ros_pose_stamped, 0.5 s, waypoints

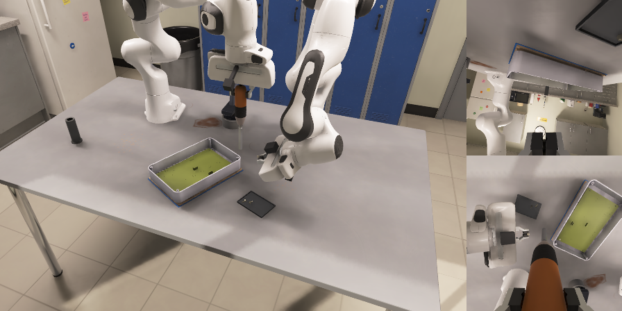R 433 201 401, -1 0 -100, 0 -100 0, 36. L 403 270 144, -11 -87 -48, 99 -3 -16, 3. Camera 1345 541 880, -75 -30 -59, -37 93 -1
right_pose: {position: {x: 0.4334, y: 0.2013, z: 0.4011}, orientation: {x: -1.000, y: 0.000, z: 0.003, w: 0.001}}
right_gripper: {position: 0.0364}
left_pose: {position: {x: 0.4030, y: 0.2696, z: 0.1440}, orientation: {x: 0.590, y: 0.626, z: -0.410, w: 0.303}}
left_gripper: {position: 0.0027}

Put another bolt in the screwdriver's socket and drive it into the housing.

right_pose: {position: {x: 0.4333, y: 0.2009, z: 0.4026}, orientation: {x: -1.000, y: 0.000, z: 0.002, w: 0.001}}
right_gripper: {position: 0.0003}
left_pose: {position: {x: 0.4212, y: 0.2313, z: 0.1532}, orientation: {x: 0.510, y: 0.609, z: -0.397, w: 0.460}}
left_gripper: {position: 0.0002}
